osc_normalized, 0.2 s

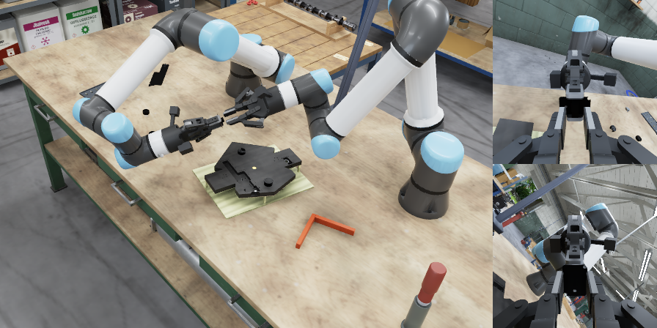R 499 -71 223, -81 47 34, 50 29 82, 25. L 449 -43 243, 81 -47 -34, -29 -83 47, 20. Camera 1241 849 1063, -53 -55 -64, -74 67 4

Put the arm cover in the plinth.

[0.000, 0.000, 0.000, 0.000, 0.000, 0.000, 1.00, 0.033, -0.022, -0.011, 0.000, 0.000, 0.000, 0.54]
